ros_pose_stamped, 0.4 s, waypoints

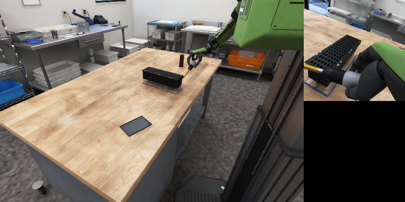R 197 -655 174, 25 27 -93, 94 -30 17, 28, tips 15 26 124, 24 69 125, 7 68 125, -10 43 56. Base. Camera 281 535 606, 15 -83 -54, -98 -18 0
pose: {position: {x: 0.1973, y: -0.6546, z: 0.1739}, orientation: {x: -0.785, y: -0.591, z: -0.184, w: 0.033}}
gripper: {position: 0.0279}
thumb: {thumb_x: 0.0149, thumb_y: 0.0259, thumb_z: 0.1241}
index: {index_x: 0.0238, index_y: 0.0695, index_z: 0.1252}
middle: {middle_x: 0.0065, middle_y: 0.0681, middle_z: 0.1251}
ring: {ring_x: -0.0105, ring_y: 0.0431, ring_z: 0.0556}
base: {forward: 0.0000, left: 0.0000, turn_left: 0.000}

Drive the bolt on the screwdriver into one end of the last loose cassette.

pose: {position: {x: 0.2430, y: -0.6334, z: 0.1800}, orientation: {x: -0.766, y: -0.617, z: -0.180, w: 0.034}}
gripper: {position: 0.0132}
thumb: {thumb_x: 0.0177, thumb_y: 0.0459, thumb_z: 0.1181}
index: {index_x: 0.0225, index_y: 0.0588, index_z: 0.1225}
middle: {middle_x: 0.0060, middle_y: 0.0597, middle_z: 0.1219}
ring: {ring_x: -0.0107, ring_y: 0.0423, ring_z: 0.0565}
base: {forward: 0.0000, left: 0.0000, turn_left: -0.014}
